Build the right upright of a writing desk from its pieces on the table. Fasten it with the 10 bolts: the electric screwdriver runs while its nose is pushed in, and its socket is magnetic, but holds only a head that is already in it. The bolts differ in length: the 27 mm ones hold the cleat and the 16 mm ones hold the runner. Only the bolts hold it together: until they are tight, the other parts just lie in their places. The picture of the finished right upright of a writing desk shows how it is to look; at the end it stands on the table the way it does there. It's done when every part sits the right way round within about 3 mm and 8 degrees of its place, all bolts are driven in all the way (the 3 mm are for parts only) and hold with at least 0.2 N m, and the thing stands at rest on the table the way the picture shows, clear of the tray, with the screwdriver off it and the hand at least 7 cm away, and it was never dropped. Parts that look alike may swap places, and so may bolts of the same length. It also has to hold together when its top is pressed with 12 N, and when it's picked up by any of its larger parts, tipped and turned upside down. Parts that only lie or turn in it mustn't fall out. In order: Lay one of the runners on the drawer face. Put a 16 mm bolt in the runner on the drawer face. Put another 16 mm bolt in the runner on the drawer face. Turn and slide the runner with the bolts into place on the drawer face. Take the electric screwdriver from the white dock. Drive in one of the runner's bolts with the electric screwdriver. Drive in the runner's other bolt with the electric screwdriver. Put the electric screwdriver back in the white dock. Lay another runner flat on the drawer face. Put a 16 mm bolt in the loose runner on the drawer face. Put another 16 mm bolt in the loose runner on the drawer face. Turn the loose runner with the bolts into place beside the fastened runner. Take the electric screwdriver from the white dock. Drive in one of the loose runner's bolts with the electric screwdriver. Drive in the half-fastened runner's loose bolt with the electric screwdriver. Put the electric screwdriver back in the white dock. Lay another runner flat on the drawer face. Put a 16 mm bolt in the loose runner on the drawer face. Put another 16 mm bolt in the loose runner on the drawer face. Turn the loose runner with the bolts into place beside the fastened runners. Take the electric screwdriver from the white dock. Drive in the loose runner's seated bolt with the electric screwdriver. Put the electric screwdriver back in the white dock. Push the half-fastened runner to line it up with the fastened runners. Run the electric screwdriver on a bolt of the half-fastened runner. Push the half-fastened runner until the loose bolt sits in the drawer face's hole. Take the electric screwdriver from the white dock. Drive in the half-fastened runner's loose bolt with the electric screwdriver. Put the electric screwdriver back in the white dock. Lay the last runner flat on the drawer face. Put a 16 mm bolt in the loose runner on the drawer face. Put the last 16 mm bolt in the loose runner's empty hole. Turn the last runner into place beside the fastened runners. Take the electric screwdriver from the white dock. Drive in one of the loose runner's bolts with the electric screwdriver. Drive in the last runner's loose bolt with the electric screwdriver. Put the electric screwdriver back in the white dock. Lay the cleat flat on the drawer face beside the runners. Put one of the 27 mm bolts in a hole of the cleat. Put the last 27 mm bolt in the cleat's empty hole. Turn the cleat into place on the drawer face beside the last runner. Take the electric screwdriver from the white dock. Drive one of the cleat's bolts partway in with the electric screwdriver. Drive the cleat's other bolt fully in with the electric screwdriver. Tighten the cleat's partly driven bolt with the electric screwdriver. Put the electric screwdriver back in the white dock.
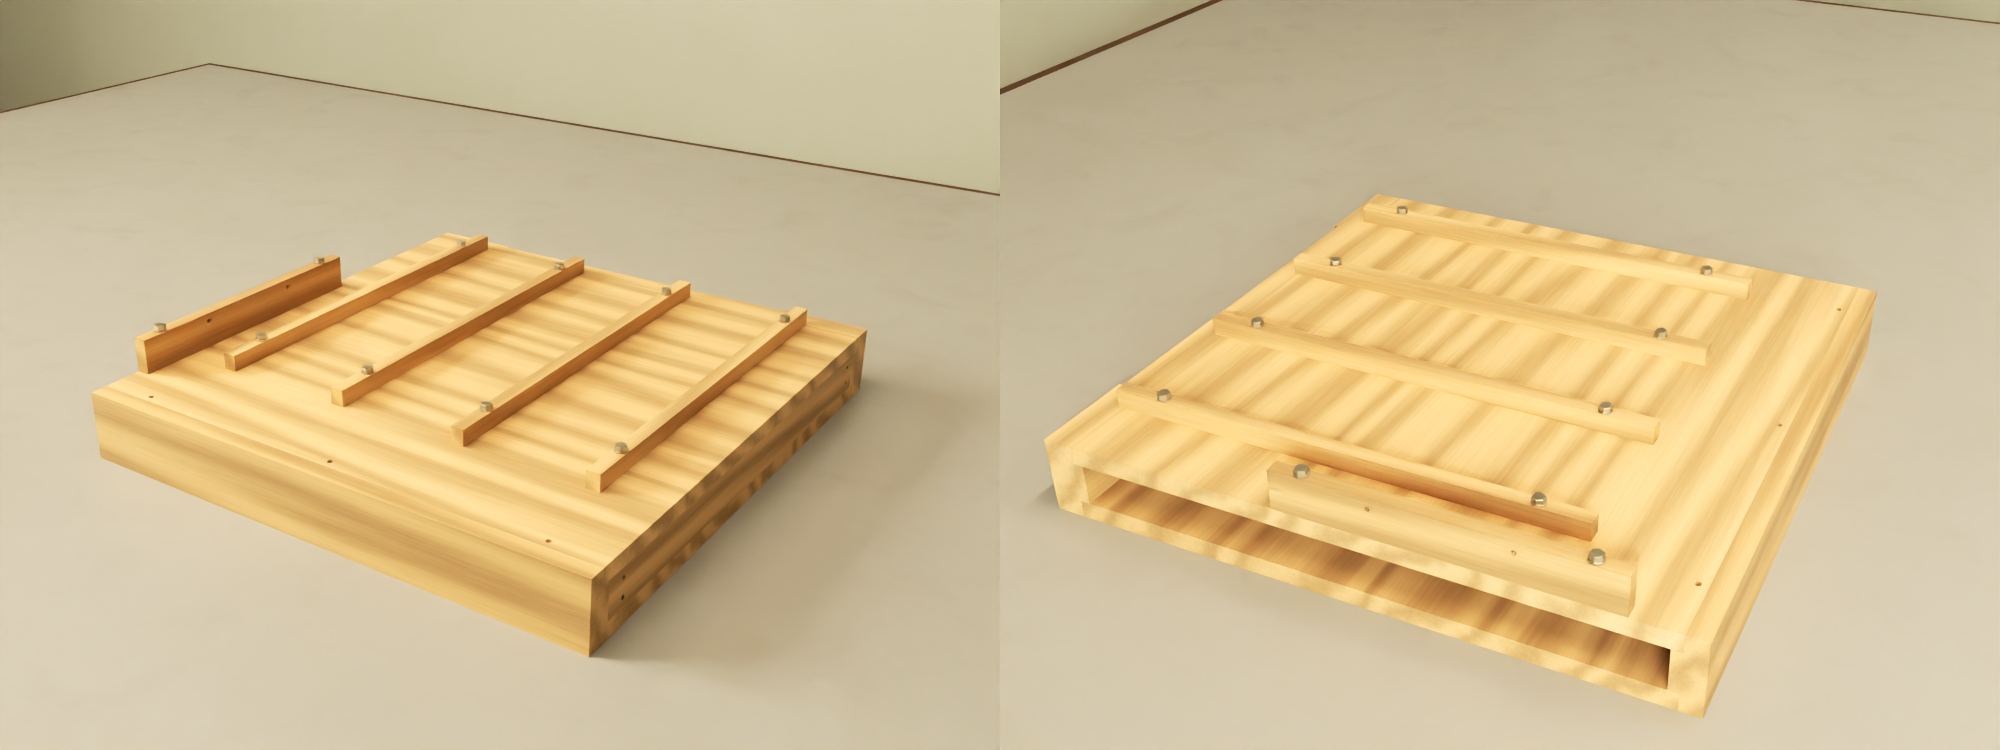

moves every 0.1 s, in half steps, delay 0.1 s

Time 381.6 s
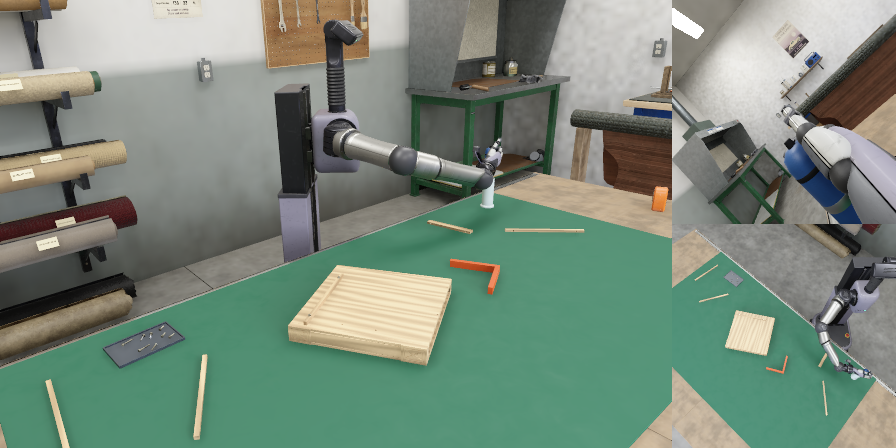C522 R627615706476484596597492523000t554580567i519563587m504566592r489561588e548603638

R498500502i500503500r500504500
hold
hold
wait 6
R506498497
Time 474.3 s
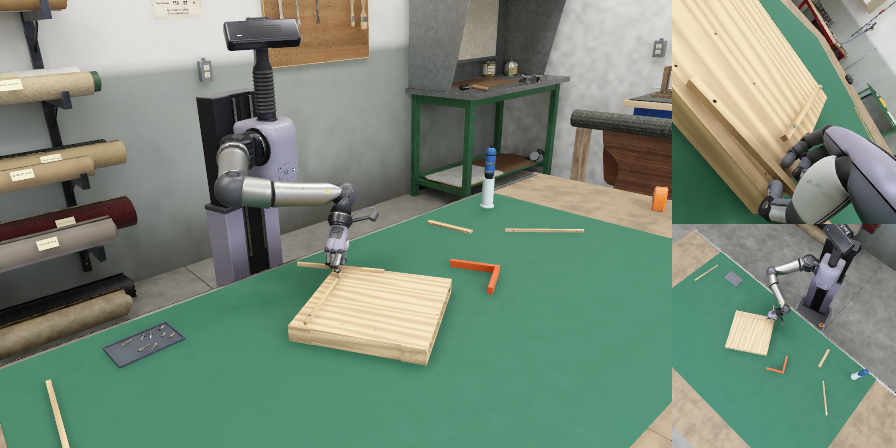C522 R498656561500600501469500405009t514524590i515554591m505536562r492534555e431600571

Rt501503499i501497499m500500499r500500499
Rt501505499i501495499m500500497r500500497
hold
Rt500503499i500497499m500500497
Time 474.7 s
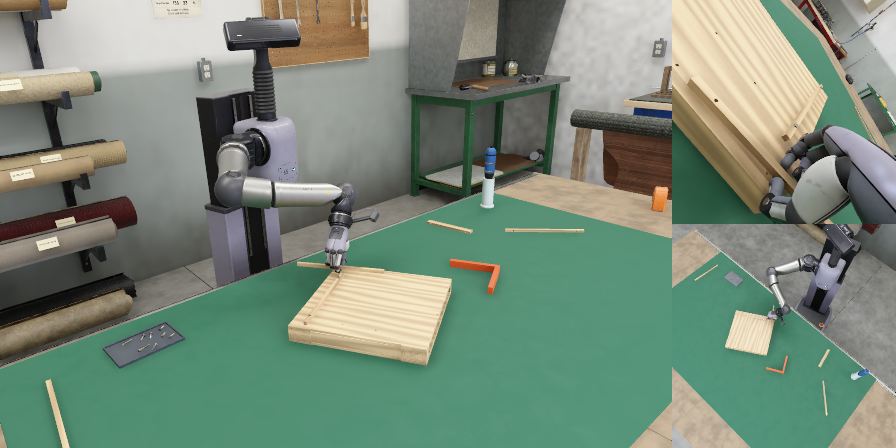C522 R498656561500600501469500405004t515527589i516551590m505536560r492534553e431600571

Rt500503499i500498499m500500497r500500498
R499500502t500502500i500499500r500500498
Rt500502500i500498500m500500497r500500498
Rt500502500i500498500r500500498
R499500502t500503500i500497500m500500497r500500498
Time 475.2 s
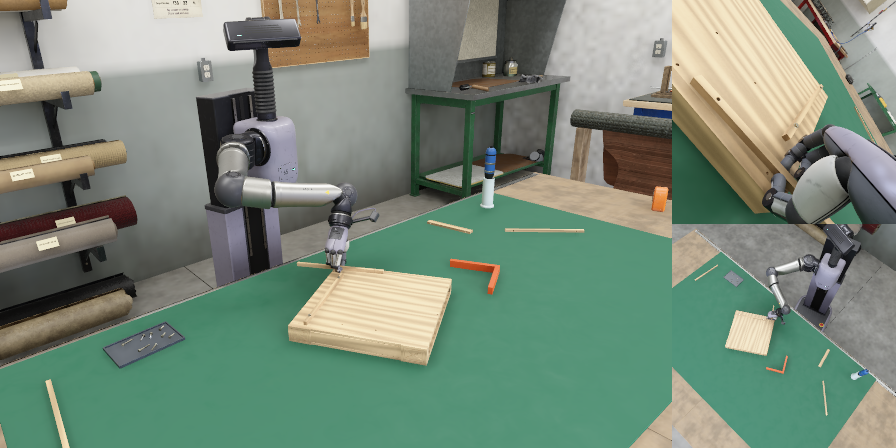C522 R498656561500600500469500405000t515530589i516548590m505536556r492534550e431600571

R499502502r500501498
Rm500501498
R499500502t500503499
Ri500497499r500501499
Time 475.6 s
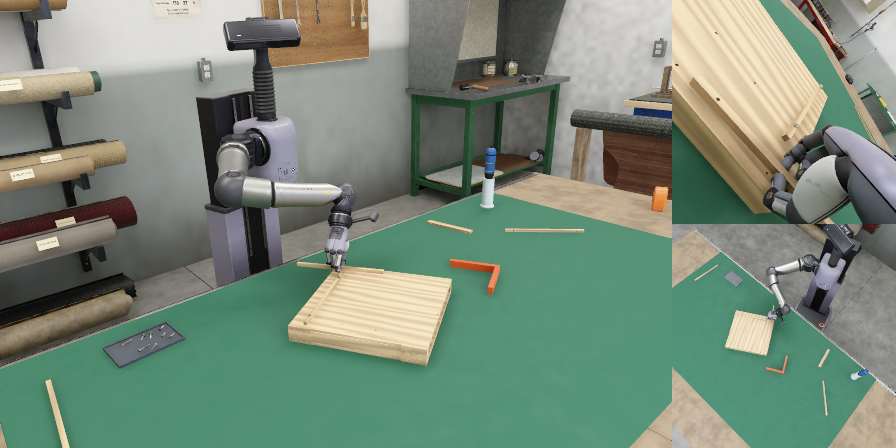C522 R498656561500600500469500405000t515531590i516548590m505537553r492535548e431600571

hold
Ri501496499r500501499
hold
Rt501504499
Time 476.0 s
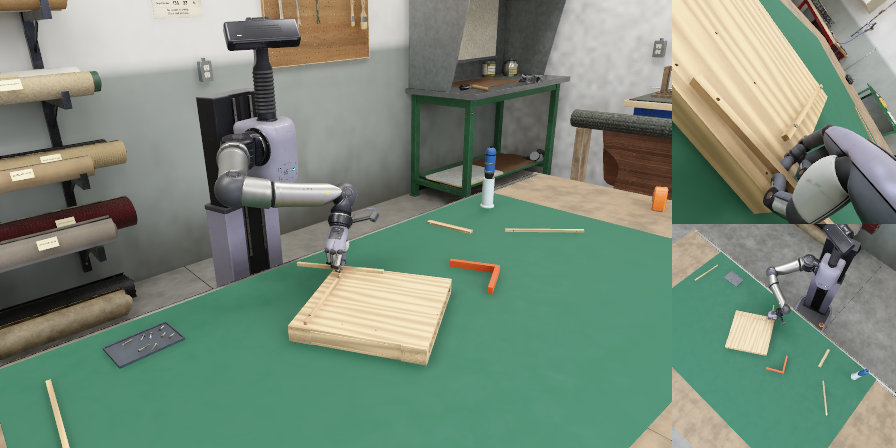C522 R498656561500600500469500405000t515531590i516547591m505537553r492536547e431600571

R501502503
hold
Rt500504498
hold
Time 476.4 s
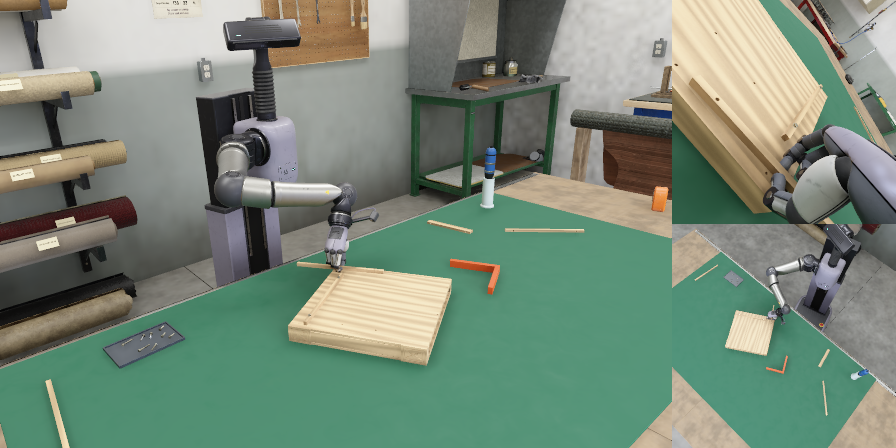C522 R498656561500600500469500405000t515531590i516547591m505537553r492536547e431600571

hold
hold
Re555326518
hold
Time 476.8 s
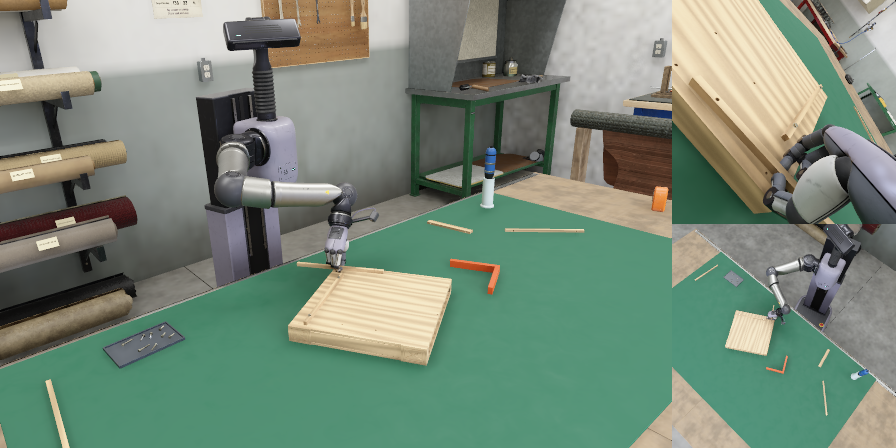C522 R498656561500600500469500405000t515531590i516547591m505537553r492536547e431600571

hold
hold
hold
hold
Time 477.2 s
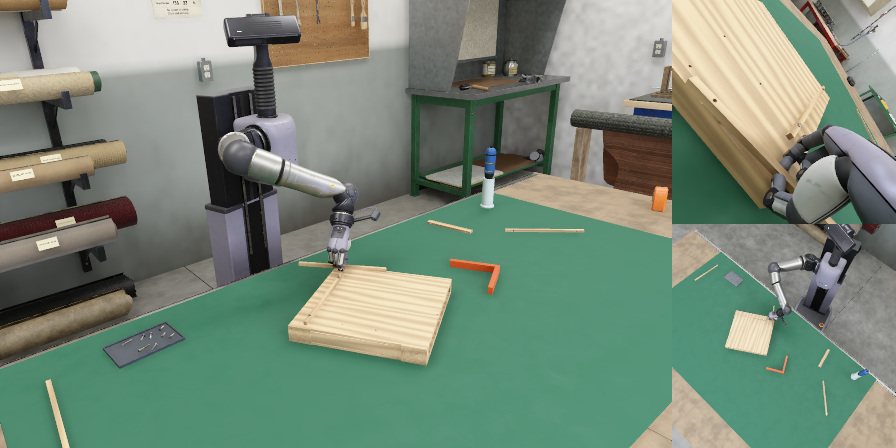C522 R499656562500600500470500405000t515531590i516547590m505537553r492536547e438580573

hold
hold
Rt501505498
hold
hold
